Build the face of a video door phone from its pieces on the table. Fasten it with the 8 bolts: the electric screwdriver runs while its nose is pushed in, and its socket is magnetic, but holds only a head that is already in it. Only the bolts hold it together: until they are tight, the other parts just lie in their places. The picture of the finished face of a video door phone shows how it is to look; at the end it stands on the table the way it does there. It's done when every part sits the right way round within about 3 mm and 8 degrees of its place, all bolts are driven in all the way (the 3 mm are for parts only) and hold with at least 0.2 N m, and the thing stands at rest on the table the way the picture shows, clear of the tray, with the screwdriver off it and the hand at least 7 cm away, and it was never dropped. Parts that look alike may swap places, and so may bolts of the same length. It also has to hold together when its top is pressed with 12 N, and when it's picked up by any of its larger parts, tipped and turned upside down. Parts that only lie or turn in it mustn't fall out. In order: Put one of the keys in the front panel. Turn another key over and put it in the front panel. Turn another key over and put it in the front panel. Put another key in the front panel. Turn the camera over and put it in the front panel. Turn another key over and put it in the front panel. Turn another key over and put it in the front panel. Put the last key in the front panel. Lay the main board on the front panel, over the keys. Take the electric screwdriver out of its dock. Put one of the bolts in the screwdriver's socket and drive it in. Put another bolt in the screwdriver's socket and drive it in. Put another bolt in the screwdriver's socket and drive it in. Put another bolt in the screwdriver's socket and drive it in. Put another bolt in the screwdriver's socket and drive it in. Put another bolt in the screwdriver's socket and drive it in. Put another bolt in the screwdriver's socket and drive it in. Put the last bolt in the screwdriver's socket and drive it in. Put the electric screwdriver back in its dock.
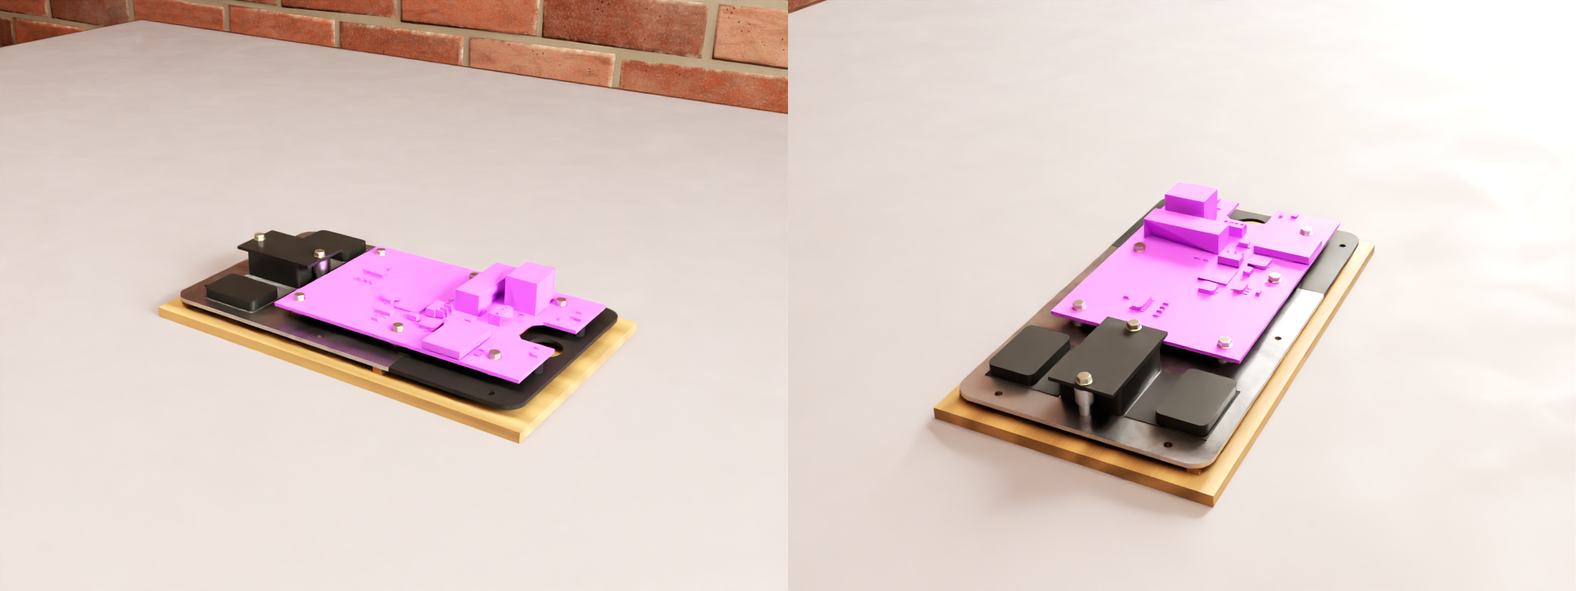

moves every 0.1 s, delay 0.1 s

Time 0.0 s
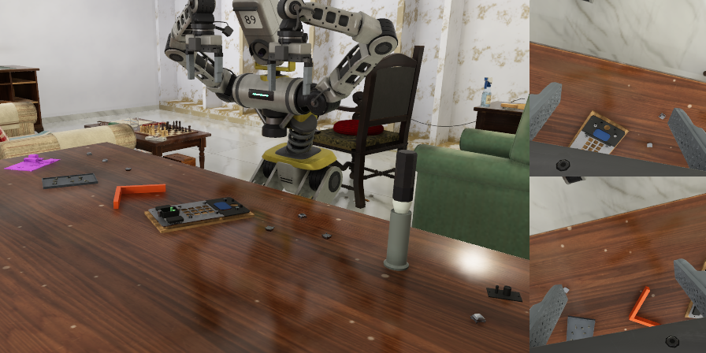C516 R457538628500600501575500433110e429515686 L518542593500600500574500433110e584505617

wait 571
R500499500 L500499500
R500494500e500494500 L500494500e500494500
R500487500e500487500 L500487500e500487500
R500481500e499481500 L500481500e500481500
R500477500e499476500 L500477500e500476500
R500473500e499472500 L500473500e500472500
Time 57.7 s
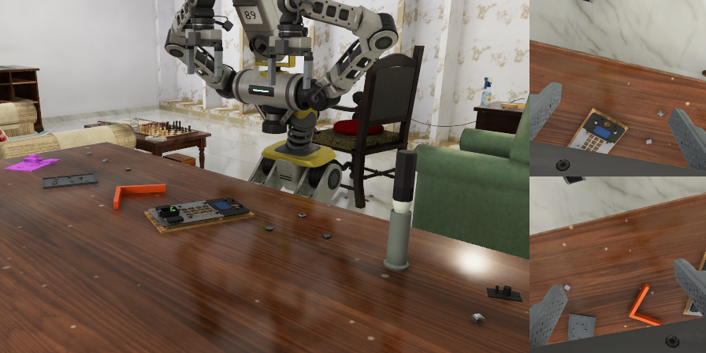C516 R456533628500600501574500433110e429510686 L518537593500600500574500433110e584500617

R500469500e499468500 L500469500e501468499
R500466500e498465499 L500466500e501464498
R501464500e496462498 L500465500e502460497
R501464500e493461497 L500465500e504458495
R500466499e490461496 L500466500e506457493
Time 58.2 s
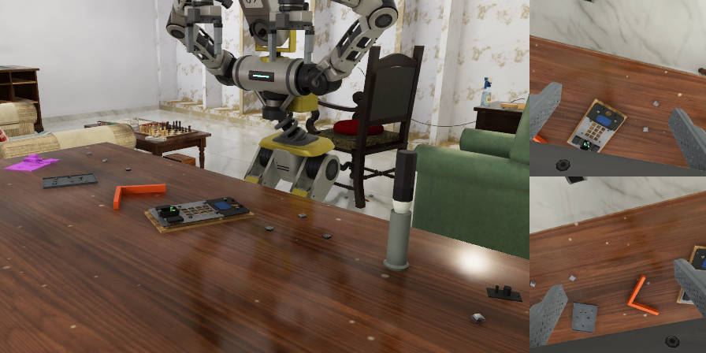C516 R457516628500600500575500433110e431494687 L518520593500600500574500433110e582485619

R500469499e487462496 L500469500e507457491
R500472499e484464495 L500473500e509459489
R500477499e483468494 L500478500e510462488
R500483499e482473494 L500483500e510467488
R500489499e482480494 L500490500e510474488
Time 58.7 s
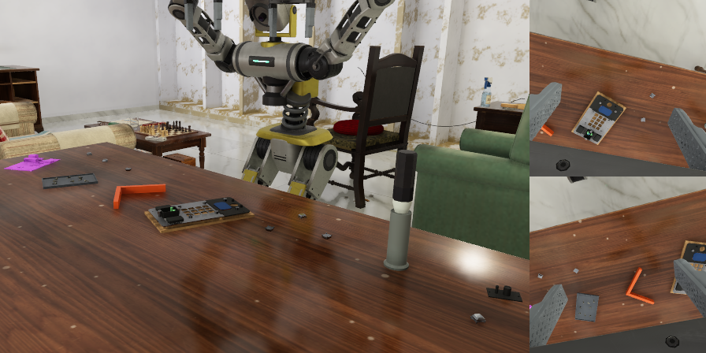C516 R456499628500600500575499433110e433478687 L518503593500600500574500433110e582469620

Re485488494 Le508482489
Re488493496 Le506489492
hold
hold
hold
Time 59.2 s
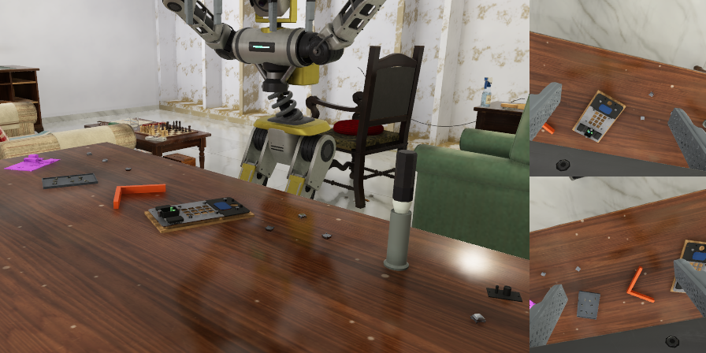C516 R456497628500600500575500433110e429475686 L518502593500600500574500433110e584464617

hold
hold
hold
L500499499500500501500
L499499498499499502500
L499498497498499504500
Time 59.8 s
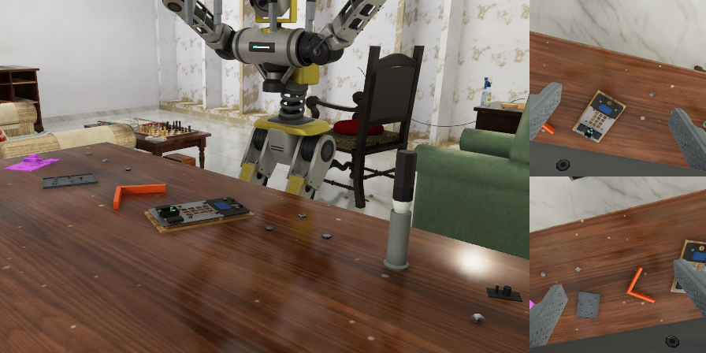C516 R456497628500600501575500433110e429475686 L518501593499600500574501433110e584465617

L499498495498499505500e506502503
L498497494498498507500
L498496492497498508500e510503504
L497495491496498510500
L497494489495497512500e513506506
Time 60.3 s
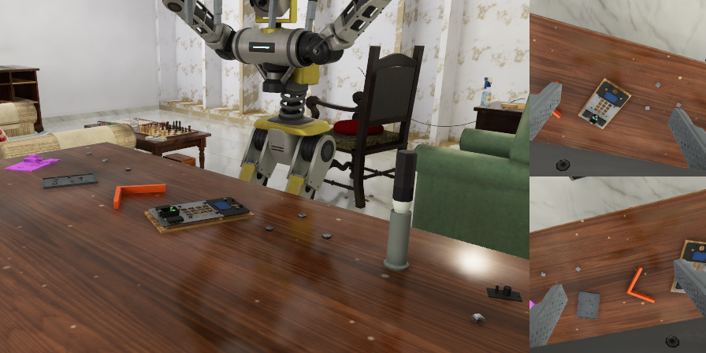C516 R456497628500600501575500433110e429475686 L517500590489599496576506435110e587466618

L496493488495497514500
L496490487494497515500e516509506
L496488486494497516500e516509507
L496486485493497517500e517511507
L495484484493497519500e518515505
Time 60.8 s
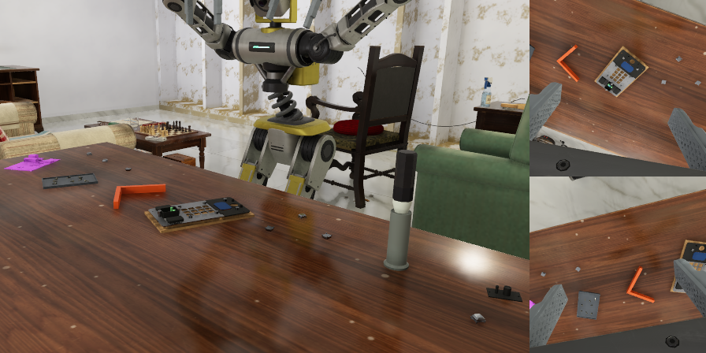C516 R456497628500600501575500433110e429475686 L515495583462591484576521438110e597472622

L495482483492497520500e518517504
L495479483491498521500e517519504
L495475484491498523500e517521503
L496472485491498524500e516523502
L497471486490499524500e514524500
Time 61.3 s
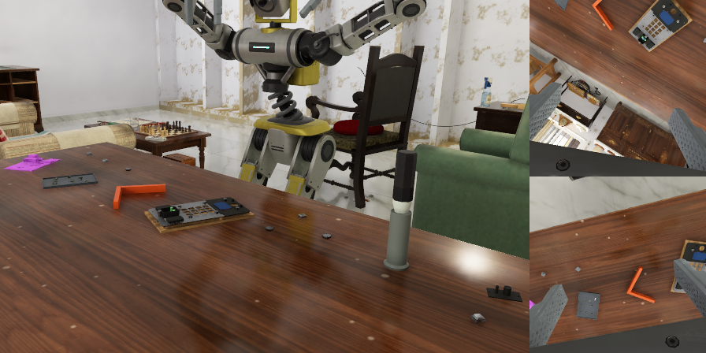C516 R456497628500600501575500433110e429475686 L512485575434570471568538437110e604480623

L497470487490499524500e512526499
L498469489490500524500e509526496
L498470491491501523500e507527494
L497473494491501522500
L496478496491502519500
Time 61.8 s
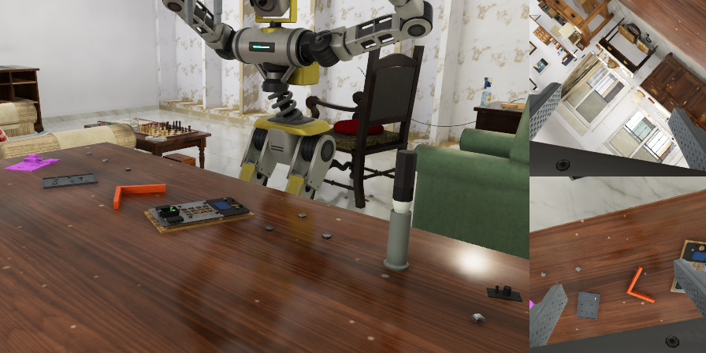C516 R457497628500600501575500433110e429475686 L511468569411525462545553429110e610496621

L492483499491503516500
L486491501488504513500e494524485
L477499503481504508500e489525481
L468505504472502502500
L467507504466498498500
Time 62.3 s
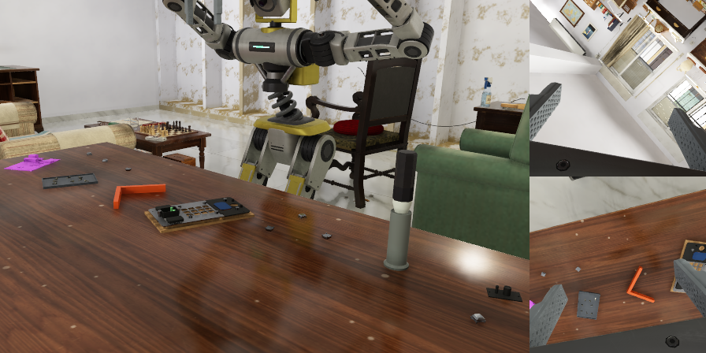C516 R456498628500600501574500433110e429475686 L503463569406494466529541413110e606509612

L472501505462495497500e486510484
L479494505460494499500e488506488
L483489506459494501500e490504490
R500501500e501502500 L485486508459494503500e489505490
L487483513459495504500
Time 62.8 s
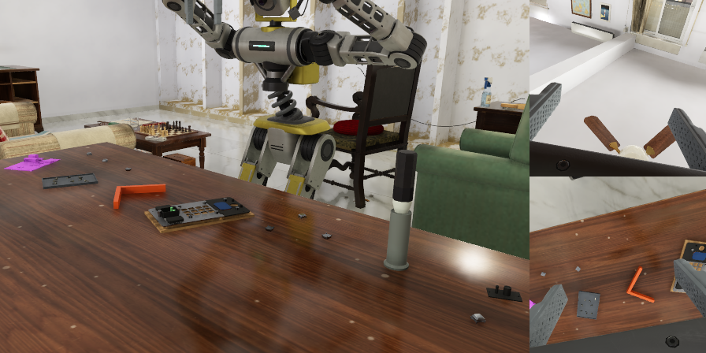C516 R456497628500600501574500433110e428474686 L490461572409472470537475411110e600513605

L489478520454495506500
L489481525455497506500
L489489528457499506500
L489494533457500505500
L487505537457502504500
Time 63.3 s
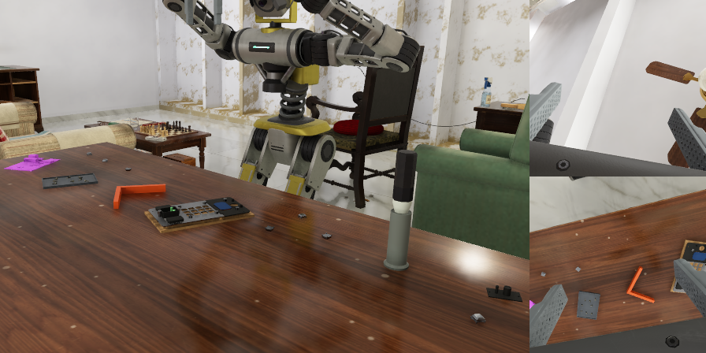C516 R457497628500600501575500433110e429475686 L485453582414449494547427450110e594515601

L486513540457503503500
L485522542458505501500
L484531542459506499500
L484540541459508497500
L485547538459510496500
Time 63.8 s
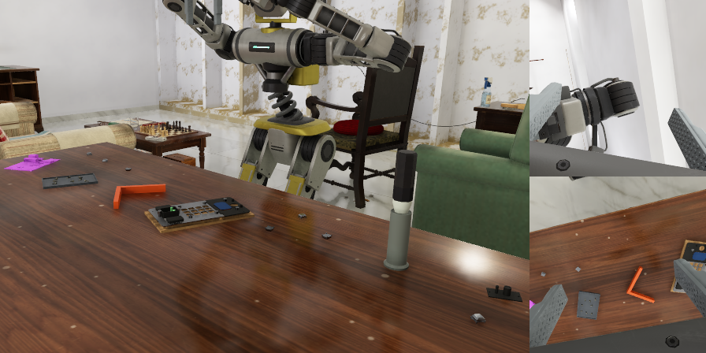C516 R457497628500600501575500433110e429475686 L476464606418462543549415517110e585514595

L487552534460511495500
L490557530462512493500
L493560524463513491500
L496561517464514490500
L499560510465514489500
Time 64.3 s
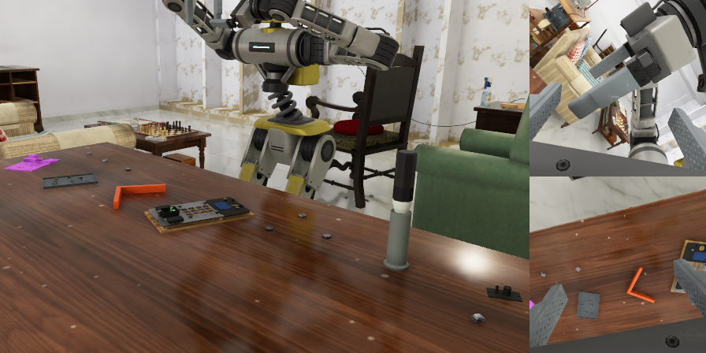C516 R457497628500600501575500433110e429475686 L471493622430512571550438561110e575513591

L502557504466513488500
L505554497468512488500e484487496
L508549491470512487500
L510543485471511487500
L510537481473510487500
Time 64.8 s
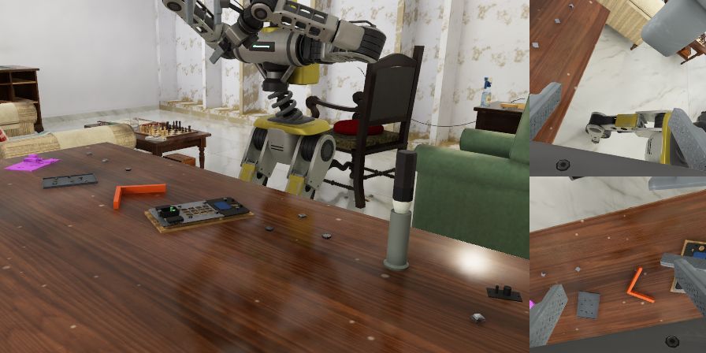C516 R457497628500600501575500433110e429474686 L473521621455566561557468576110e566507589

L510531478475508487500
L511526477477507487500
L511520477478506488500e489487500
L511515477480505489500
L510510477482505490500
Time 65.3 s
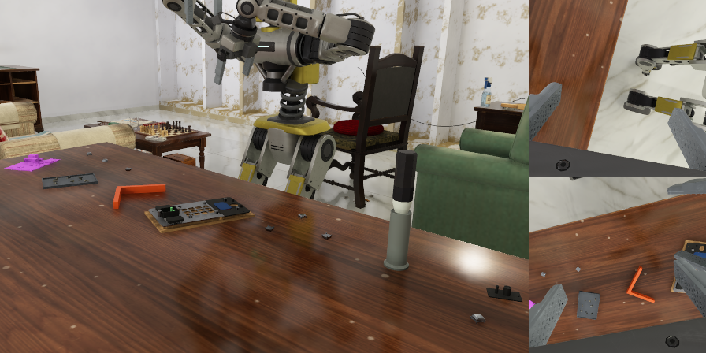C516 R456497628500600501574500433110e429474686 L479536609480593530563489577110e559502588

L509507479485504490500
L508505482487503491500
L507503485489502493500
L506501487491501495500
L504500490493501496500
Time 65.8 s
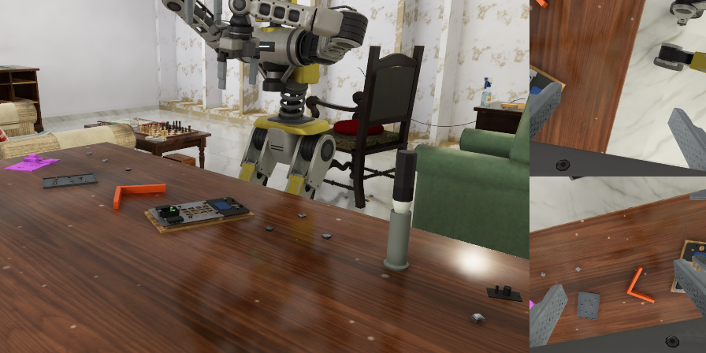C516 R456497628500600501575500433110e429474686 L483539600495600508566497575110e556499588

L503500493495501497500
L502500496497501498500
hold
hold
hold
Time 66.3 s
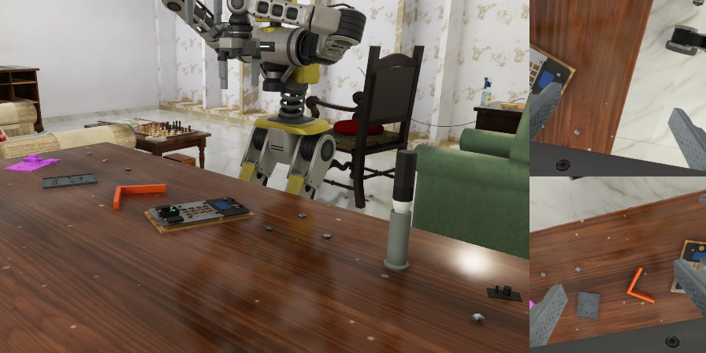C516 R457497628500600501575500433110e429474686 L485539596500600500567500574110e555498589

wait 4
R500500498499500500500
R499501495497499500500
R499502492495499500500
R498503488493498500500
R497503483491497501500
R496503479489497501500
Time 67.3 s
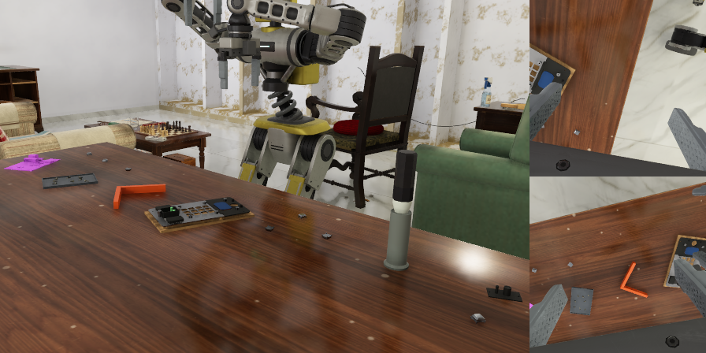C516 R456498625500600494576496435110e428475686 L485539596500600500567500574110e555498589

R496502476487496501500
R495500472484495502500
R494499469482494503500
R493496467480492504500
R493493465478491506500
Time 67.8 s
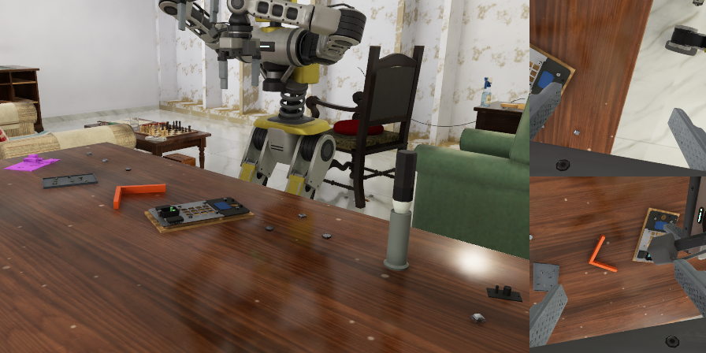C516 R454499611498595469581483444110e425478686 L485539596500600500567500574110e555498589

R494489464476490507500
R495484463475488508500
R496479464473487510500
R498474467471486512500
R501469471470485514500
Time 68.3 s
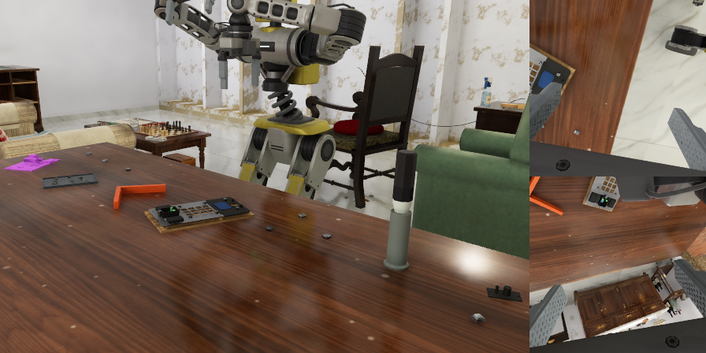C516 R450491590497569427594477475110e419483688 L485539596500600500567500574110e555498589

R505466475470484516500e490509506
R510463481469483518500
R512459489467482521500
R510454497465483525500e488509510
R505451505464486531500 Le500497501
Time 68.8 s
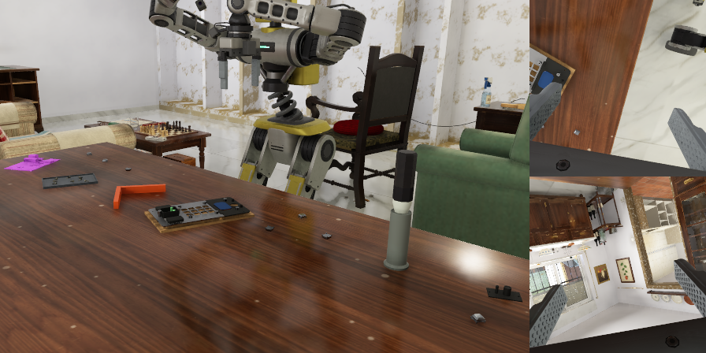C516 R454474580508525403600502509110e415488690 L485539596500600500567500574110e555498589

R504452514463489536500
R507459522464490540500e486504516
R514471529466489543500
R521484534468488545500
R525500537470488546500
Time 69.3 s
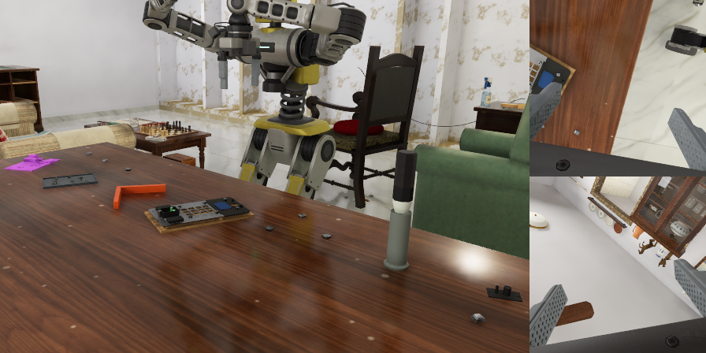C516 R459451590537473411564577503110e407490700 L485539596500600500567500574110e555498589

R525516539473487548500e489504518
R523532539476487548500
R518546538480486548500
R511557537483485548500e491504517
R502565535486485548500
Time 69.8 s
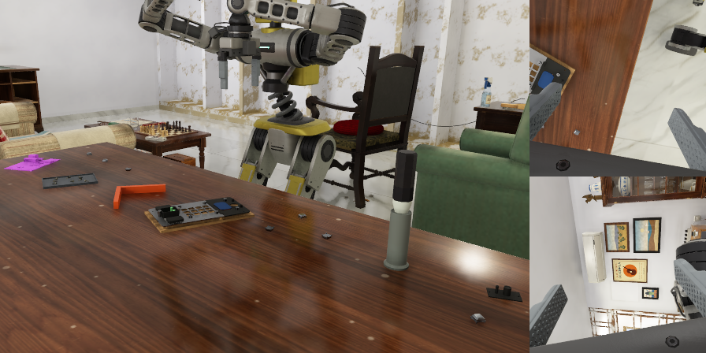C516 R470462608573485434494596471110e402491708 L485539596500600500567500574110e555498589

R492571533489485546500e493505516
R481572533493485545500e494505516
R472571532496485543500
R464567532499486541500e495503515
R458563532502487538500
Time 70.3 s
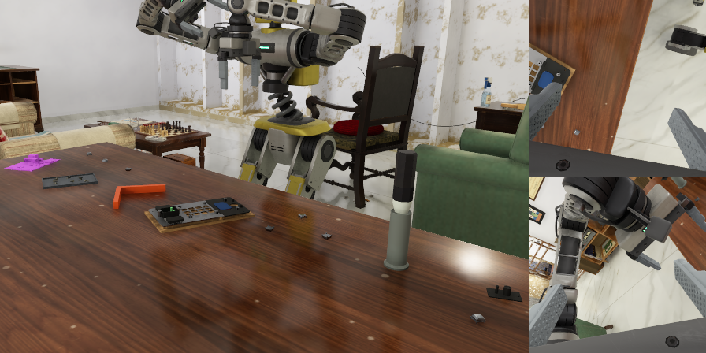C516 R462502628576547456436552444110e398494720 L485539596500600500567500574110e555498589

R452556531505488536500e496503513
R450548531507489533500
R450541530508490530500e498503511
R452533530509491527500
R454526529509493524500e498503509
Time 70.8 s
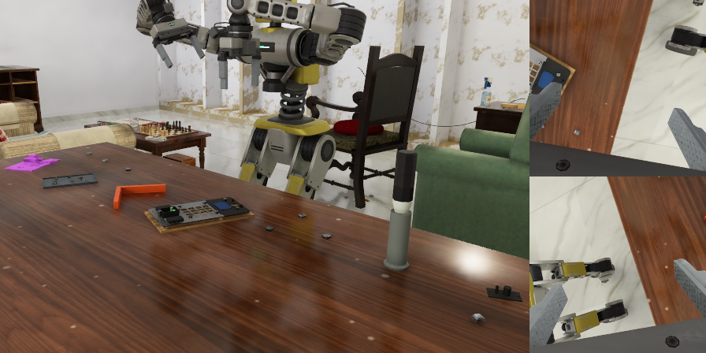C516 R437529645542588476428515432110e396496727 L485539596500600500567500574110e555498589

R458519527509494521500
R463515525509496518500e498503507
R468511522509497516500
R473507519508497513500
R479505515506498510500
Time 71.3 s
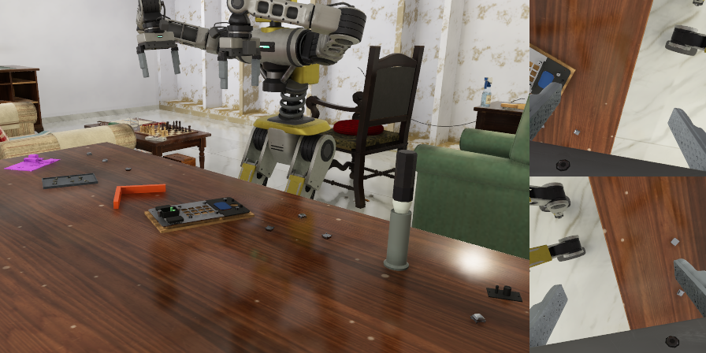C516 R418537658513599492431503427110e395497731 L485539596500600500567500574110e555497589

R485503511504499507500e500503503
R490502508503499505500
R494501504502499503500
R498500501501500501500
R500500500
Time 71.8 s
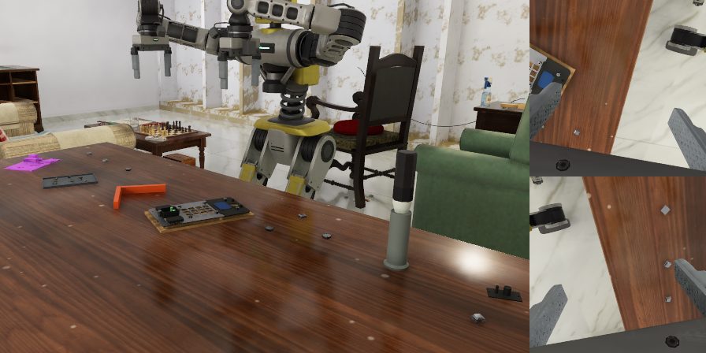C516 R410539663501600500433500425110e395498733 L485539596500600500567500574110e555498589

hold
hold
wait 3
R501500499 L501500500500499500500 B500500504
R502500496500499500500 L504500499 B500500510
R503500492500498500500 L508500497500498500500 B500500517
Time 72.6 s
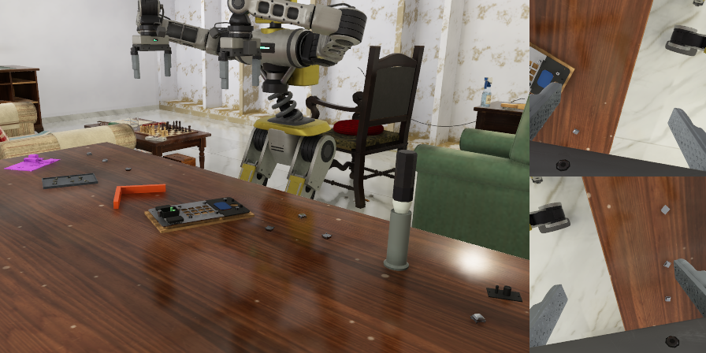C516 R411539661501600500434500424110e395497730 L487539596500600500566500575110e557498589

R505500490500497500500 L511500497500497500500 B501500524
R506500489500497500500 L512500497500497500500 B501500531
R506500488500497500500 L512500497500497500500 B501500538
R506500489500497500500 L512500498500497500500 B501500544
R507500490500497500500 L513500499500497500500 B501500549
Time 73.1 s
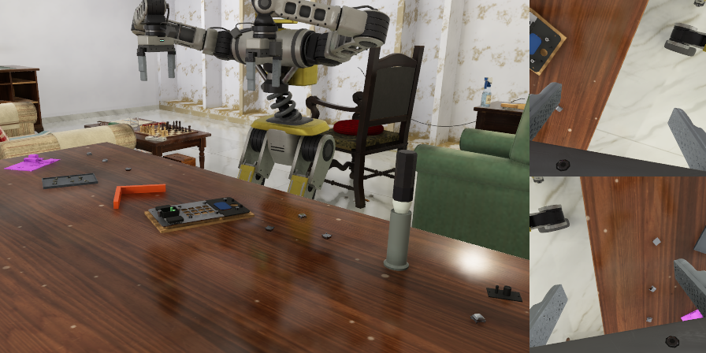C516 R419539645501600500447501415110e394497714 L504539592500600500553500585110e572499594

R507500491500497500500 L512500499500497500500 B501500555
R507500491500497500500 L511500500500497500500 B501500560
R507500492499497500500 L510500500500498500500 B501500565
R507500493499498500500 L510500501500498500500 B502500570
R506499494500498500500 L509500501500498500500 B502500574
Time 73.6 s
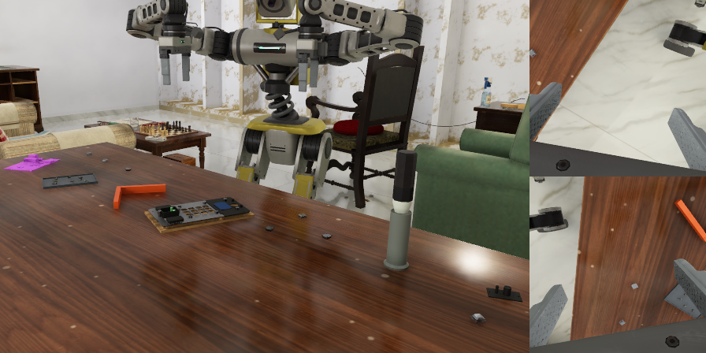C516 R439539621501600500472500404110e398497683 L535539592500600500529500596110e599500610

R506499494500498500500 L508500501500498500500 B502500577
R506500496500498500500 L507500502500498500500 B502500580
R506500497 L506499503500498500500 B502500582
R505500498500499500500 L505500502 B502501584
R504500498 L504500502500499500500 B501501585
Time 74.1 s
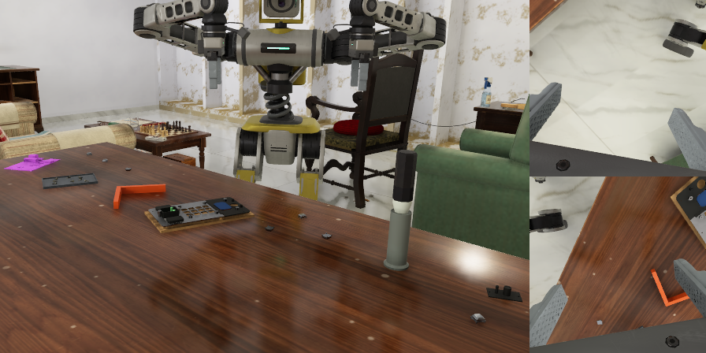C516 R474539598501600501507501400110e417496640 L574539605500600500493500600110e631501646

R503500499499499500500 L504500502 B501500587
R502500500 B502500587
R500500500500499500500 B502500586
B502500585
R499500500 L499500500 B502500584
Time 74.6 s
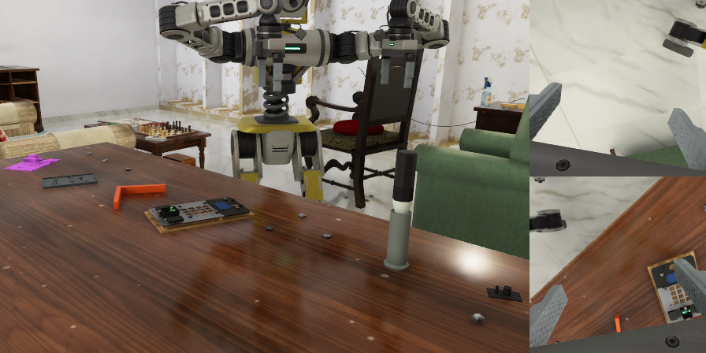C516 R512539589501600501539500408110e444496610 L604539628499600500462500592110e644501686

R498500501500501500500 L498500499 B502500582
R496500500 L498500497 B502500579
R495500500499501500500 L498500496501501500500 B502500575
R495500499499501500500 L497500496 B501500572
R494500499500502500500 L497500495500502500500 B501500568
